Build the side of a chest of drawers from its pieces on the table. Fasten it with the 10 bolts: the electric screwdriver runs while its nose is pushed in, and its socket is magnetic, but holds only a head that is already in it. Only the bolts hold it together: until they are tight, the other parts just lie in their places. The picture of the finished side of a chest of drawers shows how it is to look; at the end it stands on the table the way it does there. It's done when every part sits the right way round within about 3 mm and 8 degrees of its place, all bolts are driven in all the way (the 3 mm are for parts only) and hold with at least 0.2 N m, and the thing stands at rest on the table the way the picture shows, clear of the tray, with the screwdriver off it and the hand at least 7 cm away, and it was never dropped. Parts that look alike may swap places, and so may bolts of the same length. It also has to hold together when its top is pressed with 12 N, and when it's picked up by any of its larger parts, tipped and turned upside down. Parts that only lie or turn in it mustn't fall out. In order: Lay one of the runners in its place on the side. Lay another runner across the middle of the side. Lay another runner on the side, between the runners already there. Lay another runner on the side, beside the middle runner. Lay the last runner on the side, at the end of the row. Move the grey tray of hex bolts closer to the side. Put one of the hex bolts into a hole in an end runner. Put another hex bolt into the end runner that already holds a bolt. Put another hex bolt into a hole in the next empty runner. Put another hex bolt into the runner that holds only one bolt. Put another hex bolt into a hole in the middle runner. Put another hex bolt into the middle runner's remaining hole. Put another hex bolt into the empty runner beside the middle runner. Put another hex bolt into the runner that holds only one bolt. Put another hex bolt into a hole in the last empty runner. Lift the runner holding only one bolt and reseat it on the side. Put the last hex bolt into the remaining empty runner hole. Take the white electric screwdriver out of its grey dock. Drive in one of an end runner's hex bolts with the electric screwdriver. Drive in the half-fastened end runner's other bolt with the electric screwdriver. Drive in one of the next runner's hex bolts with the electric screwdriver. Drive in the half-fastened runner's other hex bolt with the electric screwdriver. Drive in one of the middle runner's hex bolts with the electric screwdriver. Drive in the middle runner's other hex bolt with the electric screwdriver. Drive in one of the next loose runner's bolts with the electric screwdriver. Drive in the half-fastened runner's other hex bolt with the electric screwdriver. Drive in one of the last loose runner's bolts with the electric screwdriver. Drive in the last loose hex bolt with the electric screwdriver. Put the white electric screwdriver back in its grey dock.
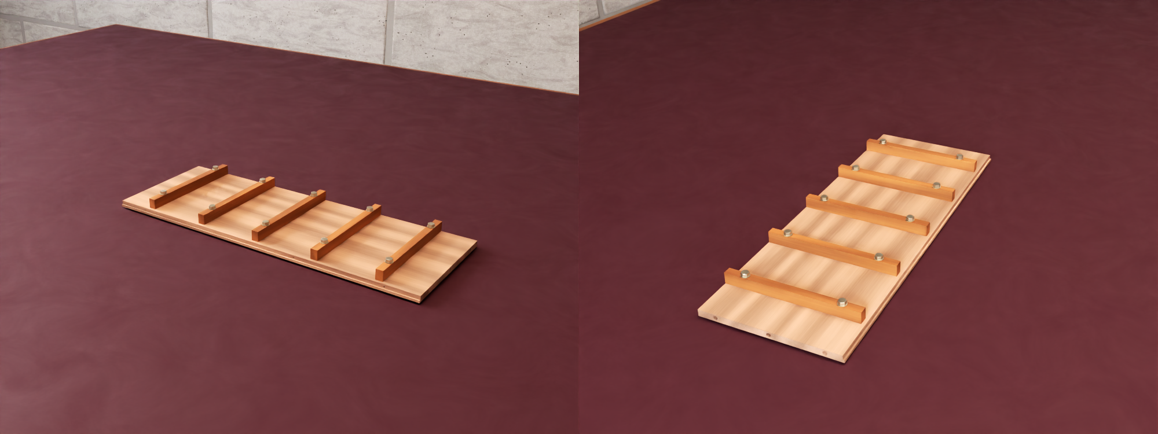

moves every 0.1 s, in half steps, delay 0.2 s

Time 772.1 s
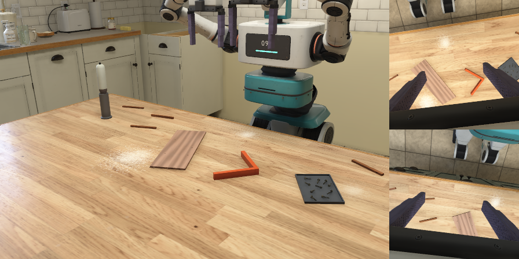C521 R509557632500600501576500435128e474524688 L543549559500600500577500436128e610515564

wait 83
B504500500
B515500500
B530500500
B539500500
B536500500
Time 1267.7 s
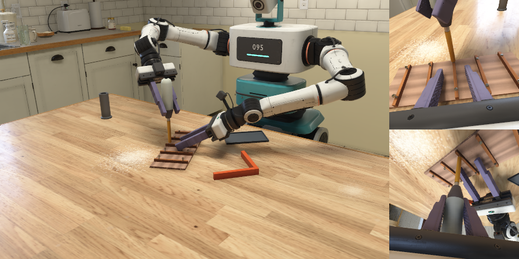C521 R478596543532571437589500546035e459543661 L482625548414547520522500597048e613574532

hold
hold
hold
R500514498
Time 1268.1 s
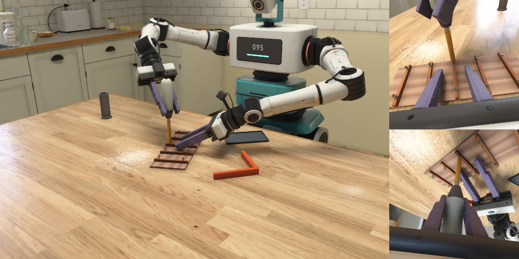C521 R478596543532571437589500546035e459543661 L482625548414547520522500597048e613574532

hold
hold
hold
hold
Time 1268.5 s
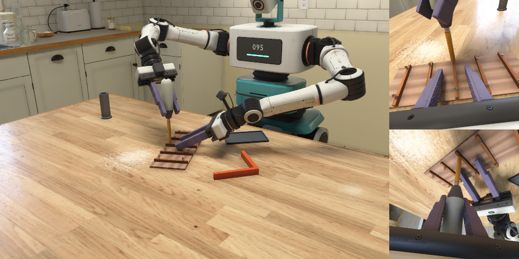C521 R478596543532571437589500546035e459543661 L482625548414547520522500597048e613574532

hold
R500514498
hold
hold
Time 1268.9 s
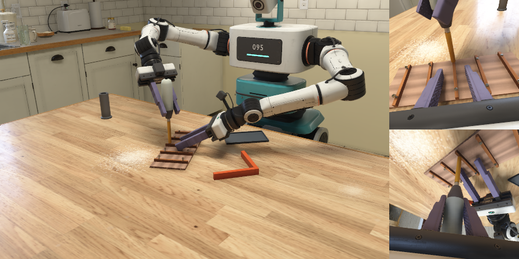C521 R478597543532571437589500546035e459543661 L482625548414547520522500597048e613574532

hold
hold
hold
hold
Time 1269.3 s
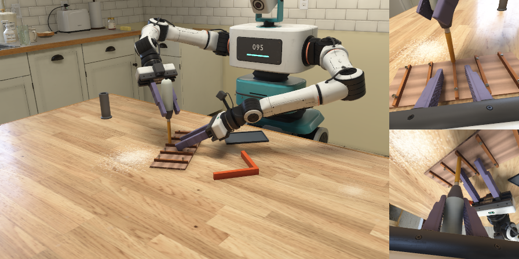C521 R478597543532571437589500546035e459543661 L482625548414547520522500597048e613574532

hold
hold
R500514498
hold
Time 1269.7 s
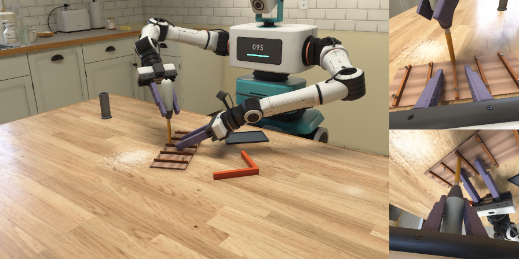C521 R478597543532571437589500546035e459543661 L482625548414547520522500597048e613574532

hold
hold
hold
hold
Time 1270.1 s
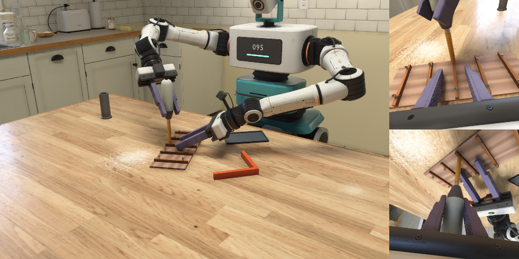C521 R478597543532571437589500546035e459543661 L482625548414547520522500597048e613574532

hold
hold
R500514498
hold
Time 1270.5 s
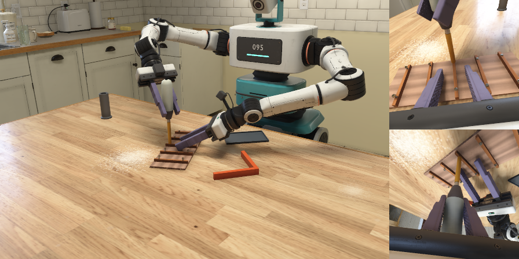C521 R478597543532571437589500546035e459543661 L482625548414547520522500597048e613574532

hold
hold
R498514498
R498514498
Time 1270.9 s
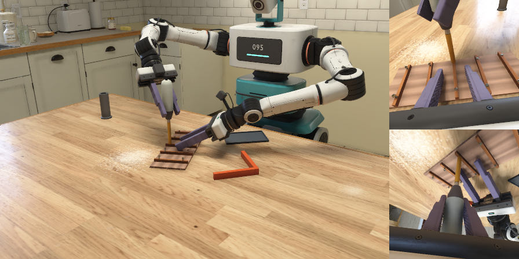C521 R478597543532571437589500546035e459544661 L482625548414547520522500597048e613574532

hold
hold
hold
hold
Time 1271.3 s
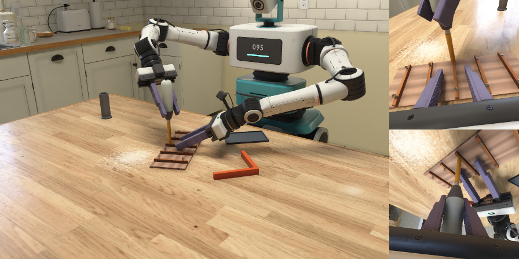C521 R478597543532571437589500546035e459544661 L482625548414547520522500597048e613574532

hold
hold
hold
hold
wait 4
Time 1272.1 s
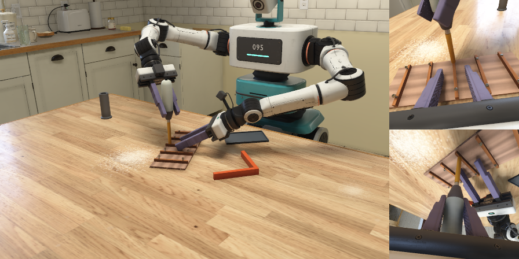C521 R478597543532571437589500546035e459544661 L482625548414547520522500597048e613574532

hold
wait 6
R500512498
R500506498
R500500498
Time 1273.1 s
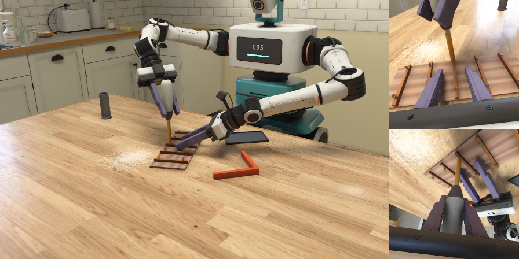C521 R478597543532571437589500546035e459544661 L482625548414547520522500597048e613574532

R500494498
R500490498
R500484498
R500478498
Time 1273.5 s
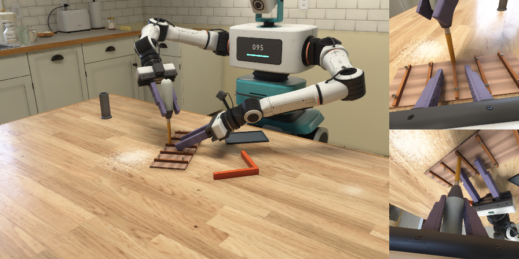C521 R478597543532571437589500546035e459543661 L482625548414547520523500597048e613574532

R498486498
R496490494
R496488486
R495486474
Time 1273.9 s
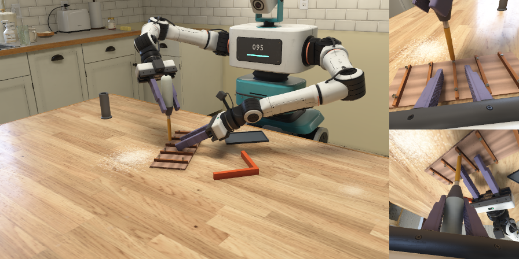C521 R478593543532570437589500546035e460542661 L482625548414547520522500597048e613574532

R491488462
R487494456
R487502456
R491506462
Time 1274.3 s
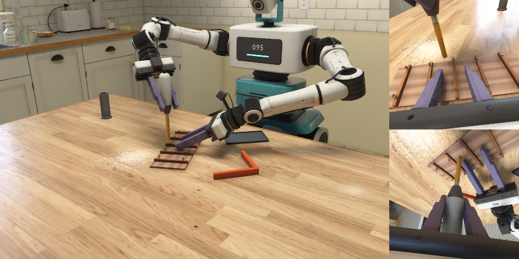C521 R477591538533571437589500546035e462542655 L482625548414547520522500597048e613574532

R493508474
R494508484
R496508494
R498506498
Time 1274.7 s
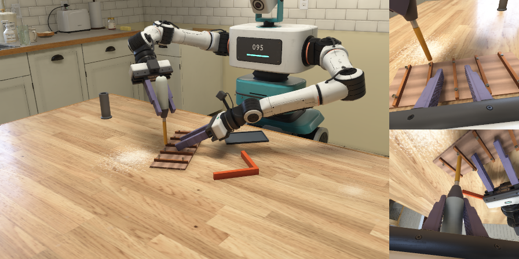C521 R475592530533571437589500546035e466545647 L482625548414547520522500597048e613574532

hold
hold
hold
hold
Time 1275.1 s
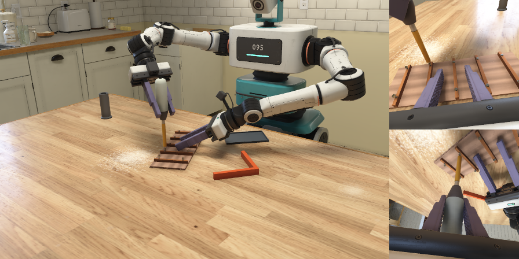C521 R475593529532570437589500546035e466546646 L482625548414547520522500597048e613574532

hold
hold
hold
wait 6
R498502500
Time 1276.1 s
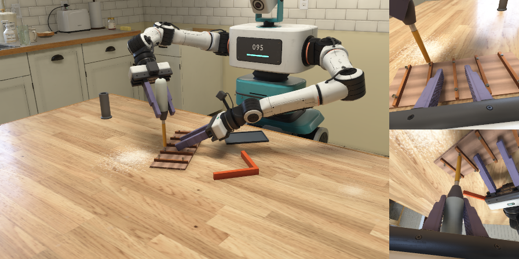C521 R475593529532570437589500546035e466546646 L482625548414547520522500597048e613574532

R500504500
R500506498
R498508498
R498508500
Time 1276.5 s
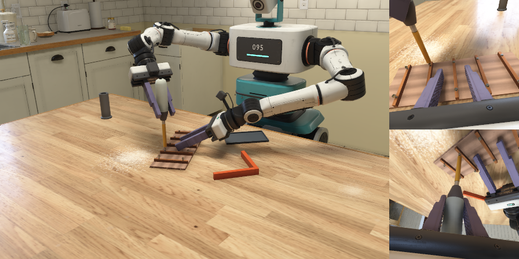C521 R475593529532570437589500546035e466546646 L482625548414547520522500597048e613574532

R498506500
R498504500
R498504500
R496504500
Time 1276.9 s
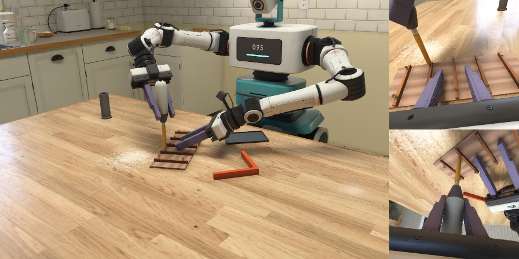C521 R475595529532570437589500546035e466547646 L482625548414547520522500597048e613574532

R496502498
hold
hold
hold
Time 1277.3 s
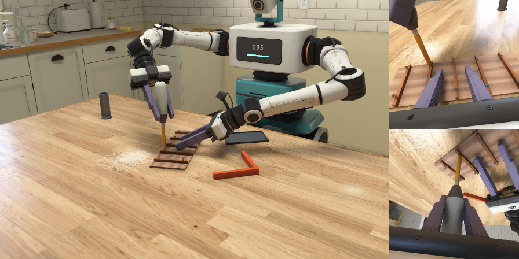C521 R474595529532570437589500546035e466547646 L482625548414547520522500597048e613574532

hold
hold
hold
hold
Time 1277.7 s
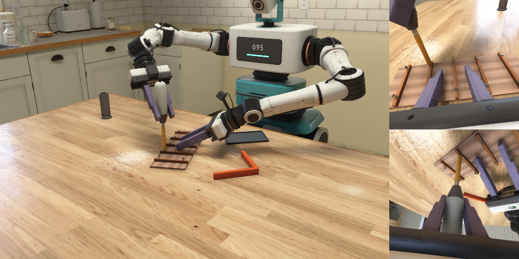C521 R474595529532571437589500546035e466547646 L482625548414547520522500597048e613574532

hold
hold
hold
R498504500
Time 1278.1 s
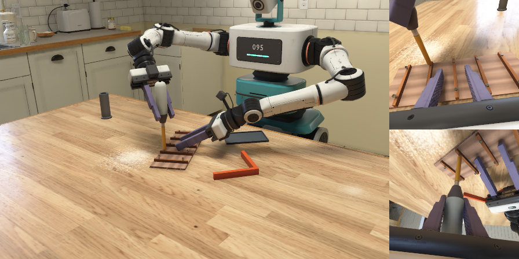C521 R474595529532571437589500546035e466547646 L482625548414547520522500597048e613574532

R498510500
R500514500
R500518498
hold
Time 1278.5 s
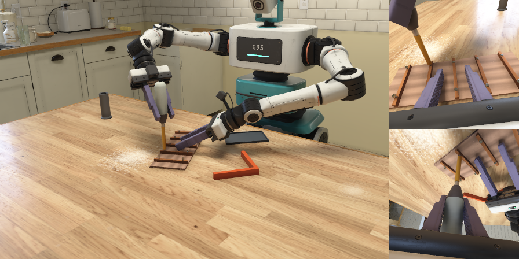C521 R474595529532570437589500546035e466547646 L482625548414547520522500597048e613574532

R498516498
hold
hold
R500514498
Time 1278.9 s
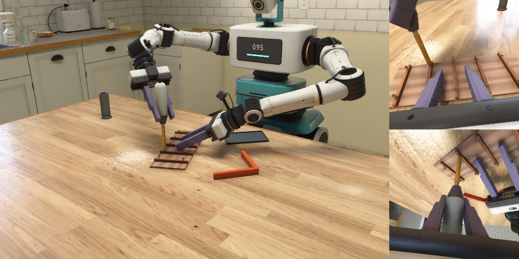C521 R474596529532570437589500546035e466548646 L482625548414547520522500597048e613574532

hold
hold
hold
hold
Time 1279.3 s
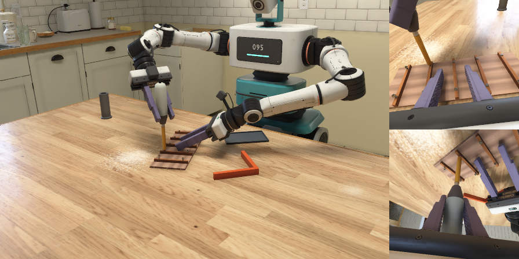C521 R474596529532570437589500545035e466548646 L482625548414547520522500597048e613574532

R500516498
hold
hold
hold
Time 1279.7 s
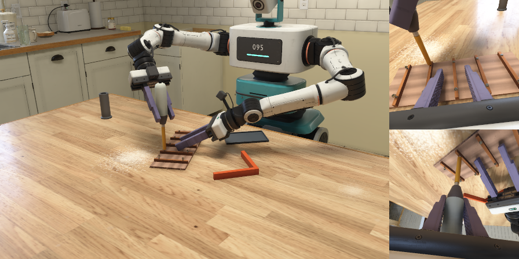C521 R474596529532570437589500545035e466548646 L482625548414547520522500597048e613574532

hold
hold
hold
hold
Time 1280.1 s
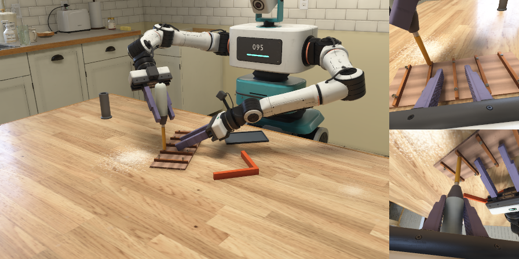C521 R474596529532570437589500546035e466548646 L482625548414547520522500597048e613574532

hold
hold
R498516498
hold
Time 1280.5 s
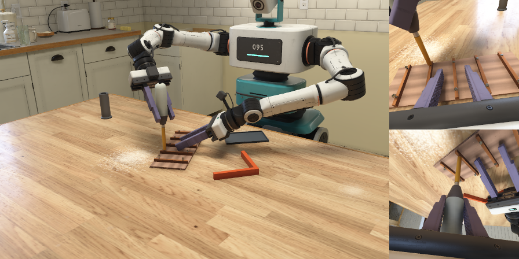C521 R474596529532570437589500546035e466548646 L482625548414547520522500597048e613574532

hold
hold
hold
hold
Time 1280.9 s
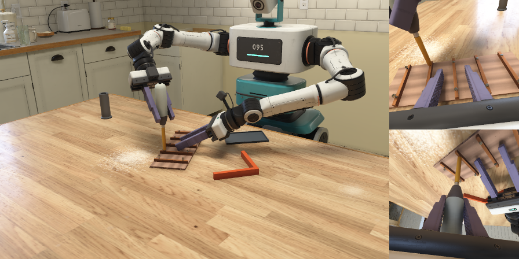C521 R474597529532570437589500546035e466548646 L482625548414547520522500597048e613574532

hold
R500514500
hold
hold
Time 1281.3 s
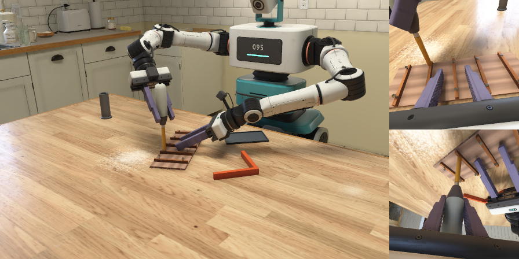C521 R474597529532570437589500546035e466548646 L482625548414547520522500597048e613574532

R498516498
hold
hold
hold
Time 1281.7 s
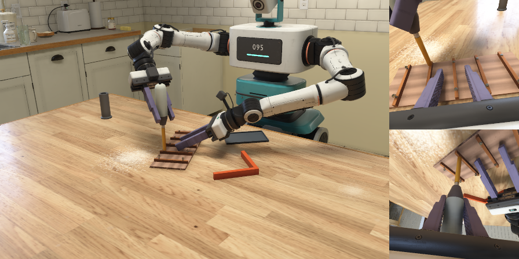C521 R474597529532570437589500546035e466548646 L482625548414547520522500597048e613574532

R500516498
hold
hold
hold
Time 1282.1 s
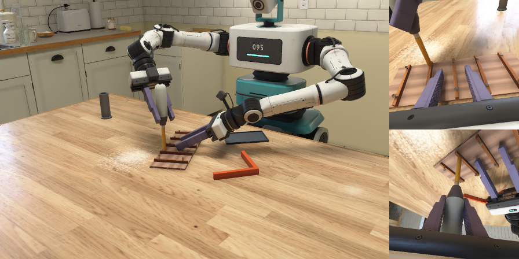C521 R474597529532570437589500545035e466548646 L482625548414547520522500597048e613574532

hold
hold
hold
hold
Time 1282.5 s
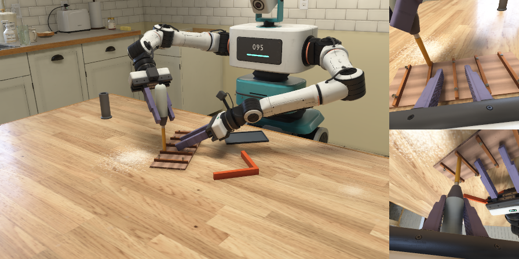C521 R474597529532570437589500546035e466548646 L482625548414547520522500597048e613574532

hold
hold
R500516498
hold
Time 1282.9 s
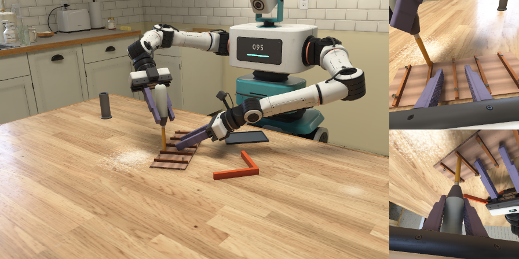C521 R474597529532570437589500546035e466548646 L482625548414547520522500597048e613574532

hold
hold
R498514498
hold
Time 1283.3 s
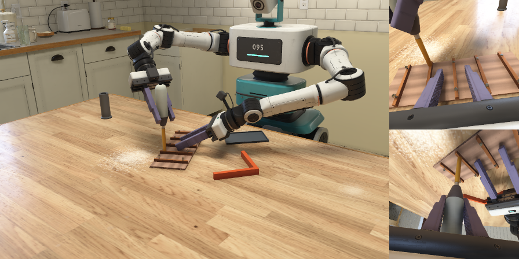C521 R475597529533570437589500546035e466549646 L482625548414547520522500597048e613574532

hold
hold
hold
hold
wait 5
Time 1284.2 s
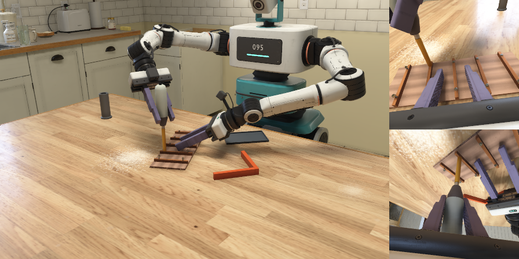C521 R474597529532570437589500546035e466548646 L482625548414547520522500597048e613574532

hold
R500510498
R500504498
R500500498
R500496498
R500490498
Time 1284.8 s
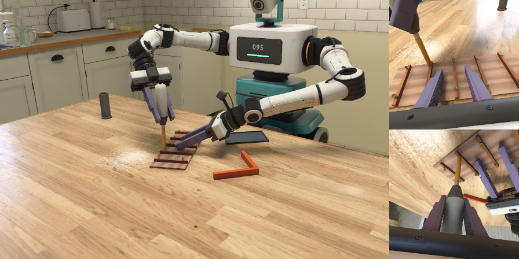C521 R474597529532570437589500546035e466548646 L482625548414547520522500597048e613574532

R498482498
R498478498
R500486500
R504492498
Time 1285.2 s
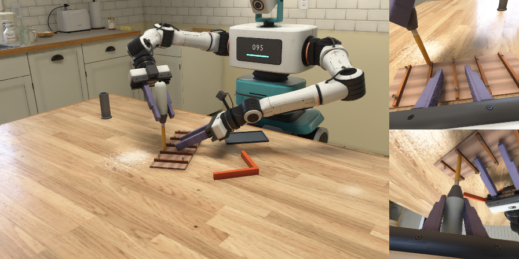C521 R474594529532570437589500546035e466547646 L482625548414547520522500597048e613574532

R510488496
R524488493
R534488491
R544492489
